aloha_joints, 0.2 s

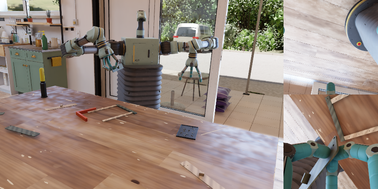R joints 85 69 -58 118 -109 109 -44, 434 -281 259, 20 36 -91, -46 -79 -42, 1, tips 0 -9 131, 6 6 130, -6 6 130. L joints 111 64 -103 130 -114 107 -59, 371 297 170, 0 -1 -100, 0 -100 1, 142, tips 0 82 146, 71 -41 146, -71 -41 146. Torso joints 289. Base. Camera 1844 -517 536, -92 28 -29, 28 96 3
[1.932, 1.112, -1.800, 2.266, -1.986, 1.867, -1.029, 1.00, 0.000, 0.082, 0.146, 0.071, -0.041, 0.146, -0.071, -0.041, 0.146, 1.482, 1.208, -1.020, 2.058, -1.910, 1.900, -0.760, 0.01, 0.000, -0.009, 0.131, 0.006, 0.006, 0.130, -0.006, 0.006, 0.130, 0.289, 0.000, 0.000, 0.000]

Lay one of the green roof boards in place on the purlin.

[1.934, 1.112, -1.800, 2.270, -1.986, 1.869, -1.027, 1.00, 0.000, 0.082, 0.146, 0.071, -0.041, 0.146, -0.071, -0.041, 0.146, 1.480, 1.212, -1.018, 2.060, -1.907, 1.897, -0.759, 0.00, 0.000, -0.003, 0.127, 0.002, 0.001, 0.125, 0.000, 0.001, 0.126, 0.289, -0.017, -0.033, -0.086]
